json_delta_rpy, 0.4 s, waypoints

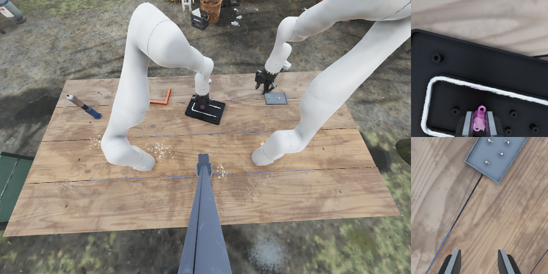R 420 -344 171, 0 0 -100, -86 -50 0, 42. L 411 -8 45, 0 0 -100, -13 -99 0, 15. Camera -104 -3 800, 36 -2 -93, -5 -100 0

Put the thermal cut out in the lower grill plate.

{"right": {"position": {"x": -0.1, "y": 0.0, "z": 0.0}}, "left": {"position": {"x": -2.0, "y": 0.1, "z": -2.0}, "rotation": {"roll": -0.4, "pitch": 0.1, "yaw": 0.4}, "grip": 0.00}}
